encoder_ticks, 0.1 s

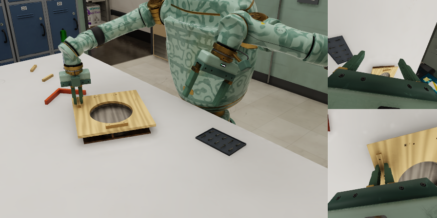R joints 74 38 -63 92 110 -122 23, 550 -219 819, 0 1 -100, -92 40 1, 12. L joints 86 86 -55 134 119 -97 -32, 436 327 994, 40 -15 -90, 85 -31 43, 96. Torso joints 231. Base. Camera 1081 906 1402, -58 -67 -46, -75 66 0
2894,2480,1329,3099,3302,662,2310,12,3023,3026,1417,3578,3398,943,1683,96,231,0,0,2048

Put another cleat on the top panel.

2890,2482,1333,3101,3297,668,2306,26,3023,3026,1417,3578,3398,943,1684,96,231,0,0,2048
